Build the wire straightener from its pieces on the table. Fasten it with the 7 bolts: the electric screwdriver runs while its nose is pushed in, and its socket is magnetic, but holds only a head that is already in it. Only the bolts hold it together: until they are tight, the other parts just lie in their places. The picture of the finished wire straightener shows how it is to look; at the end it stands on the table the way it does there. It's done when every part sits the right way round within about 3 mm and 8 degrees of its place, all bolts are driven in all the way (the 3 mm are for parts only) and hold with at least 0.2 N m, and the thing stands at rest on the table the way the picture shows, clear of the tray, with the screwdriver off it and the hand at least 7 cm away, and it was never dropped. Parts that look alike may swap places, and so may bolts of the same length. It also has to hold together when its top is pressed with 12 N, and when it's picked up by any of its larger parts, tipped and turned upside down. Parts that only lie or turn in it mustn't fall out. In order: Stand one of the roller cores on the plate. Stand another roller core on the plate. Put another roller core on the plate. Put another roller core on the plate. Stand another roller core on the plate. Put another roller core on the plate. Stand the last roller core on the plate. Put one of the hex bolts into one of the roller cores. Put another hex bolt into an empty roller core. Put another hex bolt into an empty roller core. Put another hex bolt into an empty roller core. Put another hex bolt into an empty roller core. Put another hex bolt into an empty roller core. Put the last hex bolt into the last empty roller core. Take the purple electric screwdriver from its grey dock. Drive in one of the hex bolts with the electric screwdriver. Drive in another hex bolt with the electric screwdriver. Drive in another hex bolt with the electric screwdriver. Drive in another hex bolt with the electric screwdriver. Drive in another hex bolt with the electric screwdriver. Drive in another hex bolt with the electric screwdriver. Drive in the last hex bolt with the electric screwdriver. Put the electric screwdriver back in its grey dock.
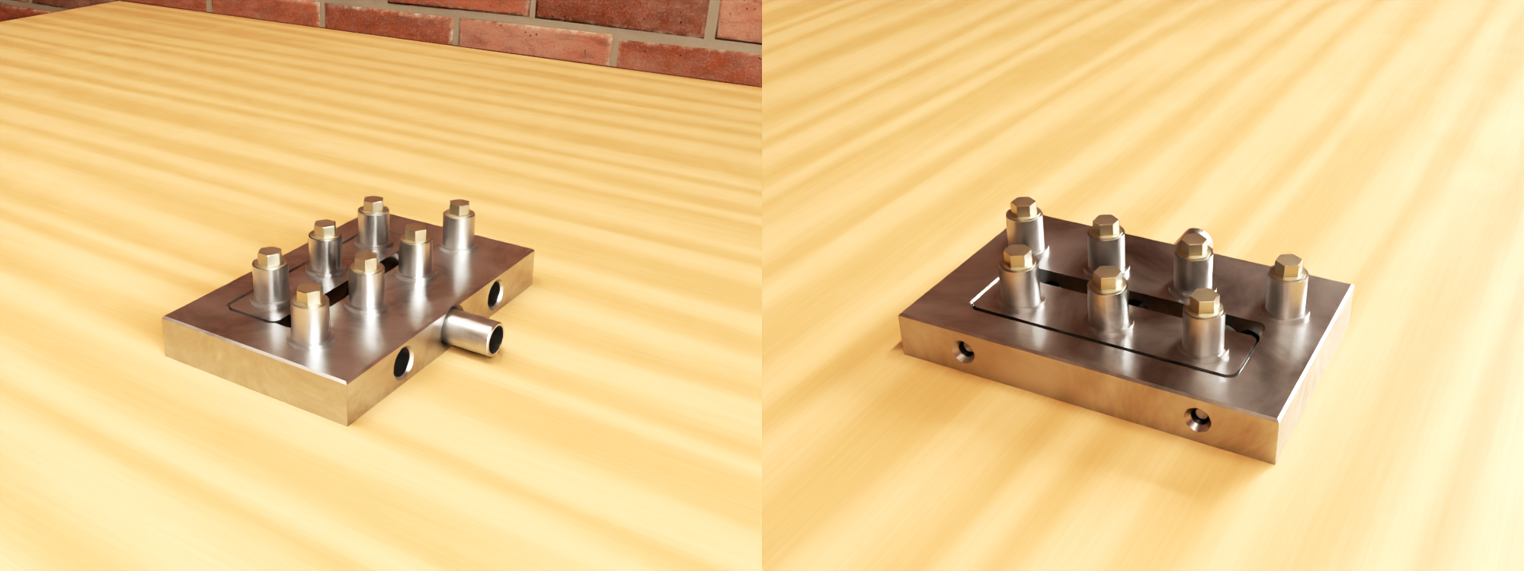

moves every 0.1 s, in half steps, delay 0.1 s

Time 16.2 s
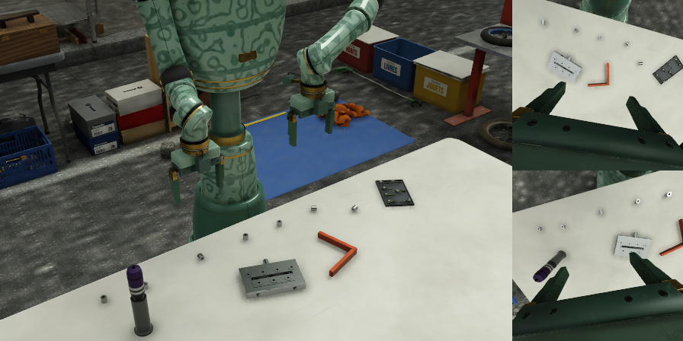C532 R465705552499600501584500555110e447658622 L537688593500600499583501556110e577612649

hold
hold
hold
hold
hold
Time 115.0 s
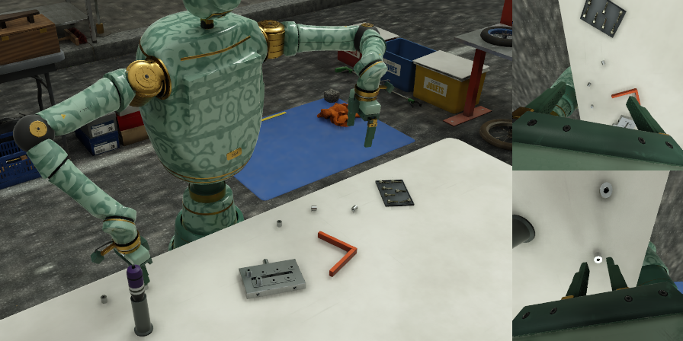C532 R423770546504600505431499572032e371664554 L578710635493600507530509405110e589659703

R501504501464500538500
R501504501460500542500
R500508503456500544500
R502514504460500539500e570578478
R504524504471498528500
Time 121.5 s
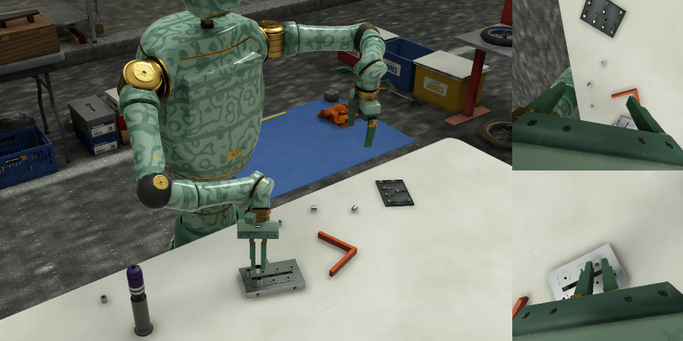C532 R509766548502582443400499496015e443698549 L578710635493600507530509405110e589659703

R537530502499492499500
R516524501
R504512498
R500504500
R497502500
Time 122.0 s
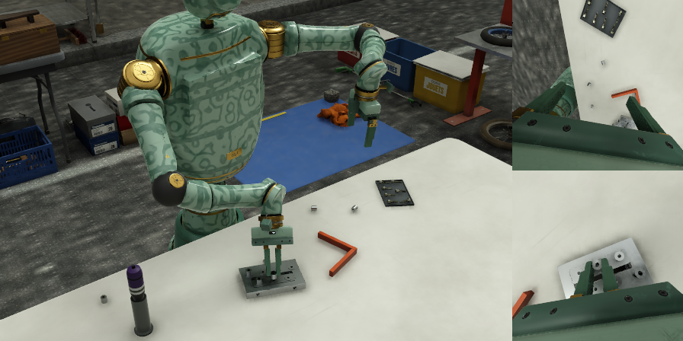C532 R512770548503582443400500494015e447700551 L578710635493600507530509405110e589659703

hold
hold
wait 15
R500502500
R500508500
R500510500
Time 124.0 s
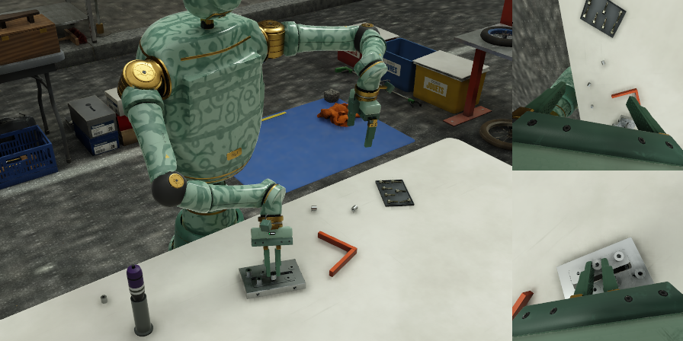C532 R512771548503582443400500494015e447700552 L578710635493600507530509405110e589659703

R500508500
R499506501
R499504501
R500500500
hold
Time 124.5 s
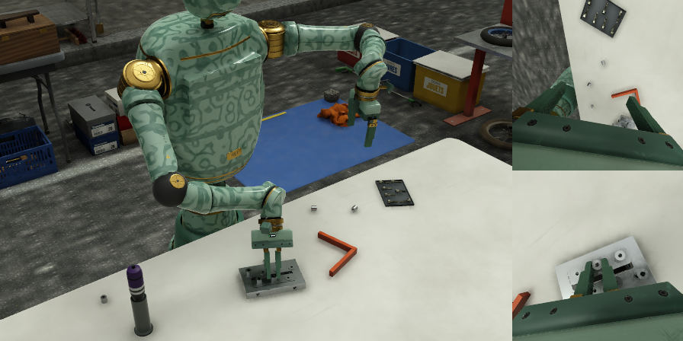C532 R512773548503582443400500494015e448701552 L578710635493600507530509405110e589659703

hold
hold
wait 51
R499500501500500500515
R499500501500500500509
hold
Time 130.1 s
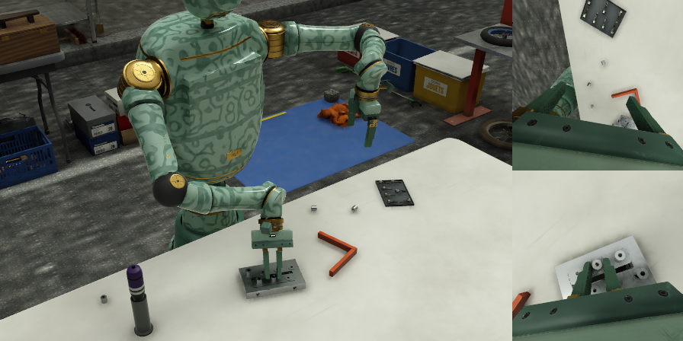C532 R512773548503582443400500494028e448701552 L578710635493600507530509405110e589659703

hold
R500496500
R499492501
R499482501
R500464500
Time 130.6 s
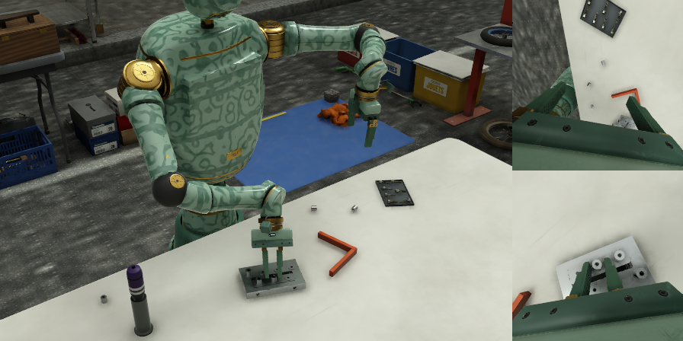C532 R512771548503582443400500494024e447700551 L578710635493600507530509405110e589659703

R490450499501502499508
R463440498503508494500
R438442496503518489500
R421458497504532482500
R414476495508544474500
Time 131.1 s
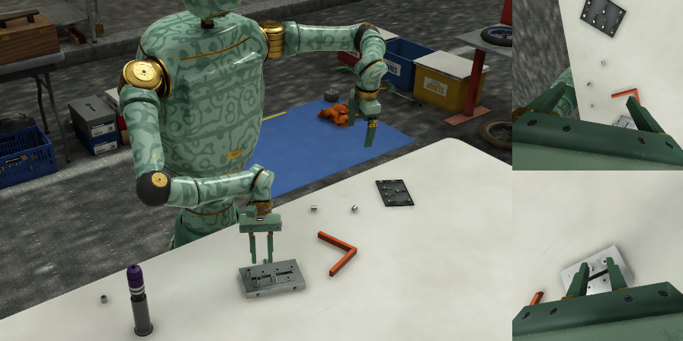C532 R500757548503583445401509508032e434696545 L578710635493600507530509405110e589659703

R415486491509552470500
R415492488509556470500
R418494488510560469500
R421496491510562469500
R421498491509564470500
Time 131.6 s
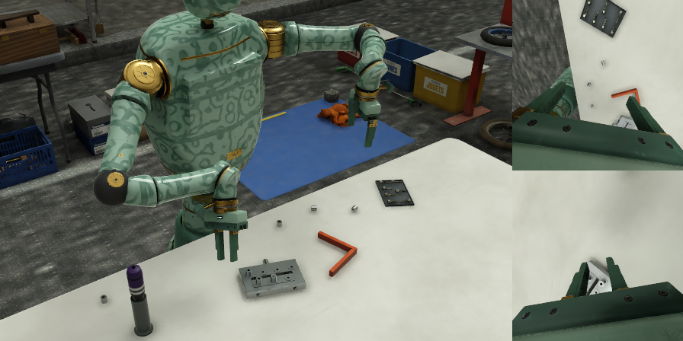C532 R475754545501588452431535563032e410692543 L578710635493600507530509405110e589659703

R419500490509564470500
R418500491509564470500
R419500492509564470500
R426502494511566471500
R429504494509566473500
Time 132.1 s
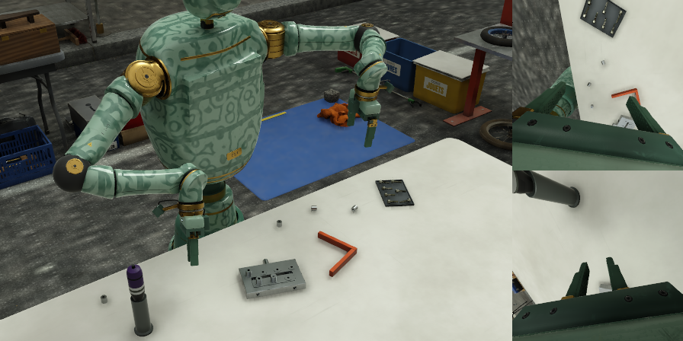C532 R455754542500592460487540591032e387682547 L578710635493600507530509405110e589659703

R428506489508566474500
R426506491508568474500
R425508495509568476500
R426510496509568476500
R428510495508568477500
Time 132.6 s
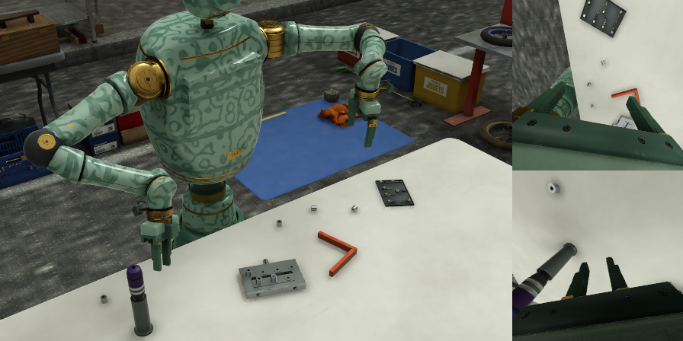C532 R435756540499595468554528579032e373667552 L578710635493600507530509405110e589659703

R426510494508570480500
R428508492508570480500
R429510491508568480500
R428514492508568483500
R425518492508566486500e482470519
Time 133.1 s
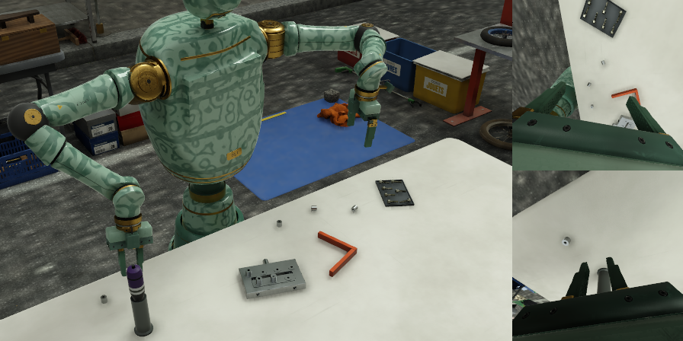C532 R414760538498597476596509528032e366653557 L578710635493600507530509405110e589659703

R425522492507562487500
R433528495505550489500
R452536499503530494500
R470534499500514497500
R487526499
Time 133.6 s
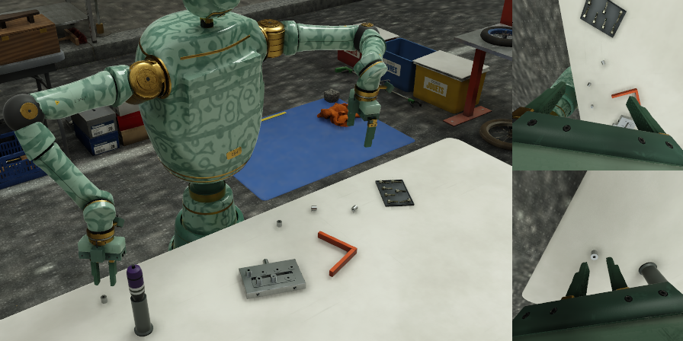C532 R399768537498598480599500489032e365652559 L578710635493600507530509405110e588659703

R496516499500502500500
hold
hold
hold
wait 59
R499500501503500500500
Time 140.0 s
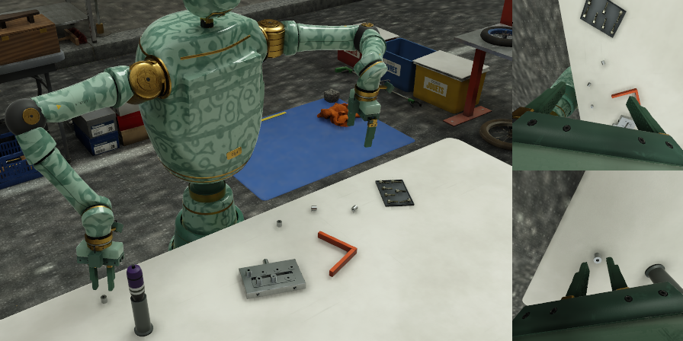C532 R398770537498598480599500488032e365654558 L578710635493600507530509405110e588659703

R499500501508500500500
R497500500518500498500
R497502497532500498500
R497504497542500496500
R500506497547500494500
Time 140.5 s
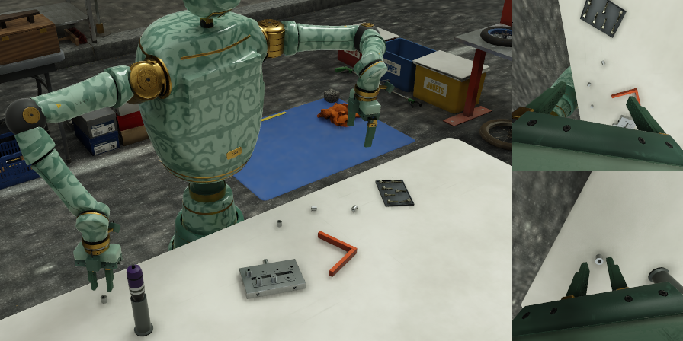C532 R398771536499600499599501488032e366655557 L578710635493600507530509405110e588659703

R503506497549500494500
R503506497554500493500
R503510497556500493500
R504518496545500493500
R501528496528500496500
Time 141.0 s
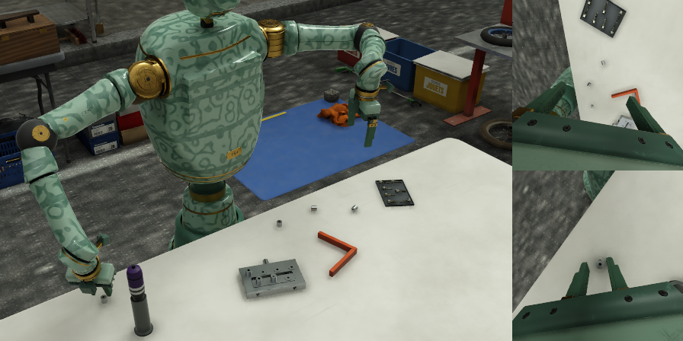C532 R398774535506587549599500489032e375671552 L578710635493600507530509405110e588659703

R499524499513500498500
R499514501
R497506500
R497502500500500503468
hold
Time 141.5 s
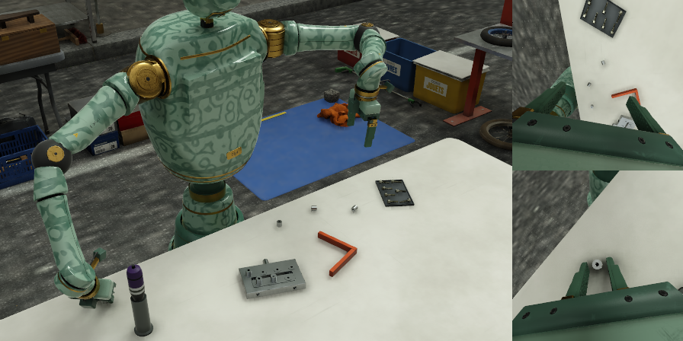C532 R398778534506584554599500489020e379677551 L578710635493600507530509405110e588659703

hold
hold
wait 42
R501496501
R500490503
R500478511
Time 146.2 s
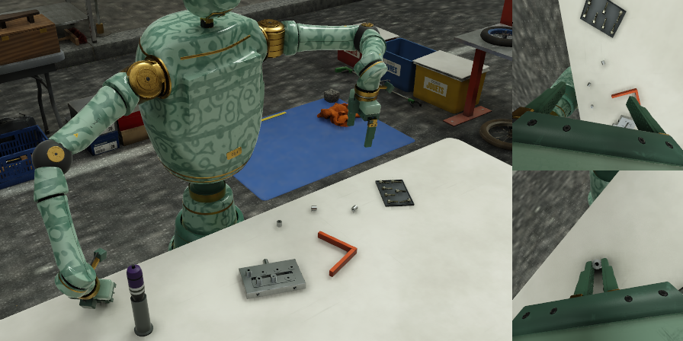C532 R398777535505584554599501489015e378676551 L578710635493600507530509405110e588659703

R499462527
R503450547
R512446566
R523448580501502499500
R533454584501504499500
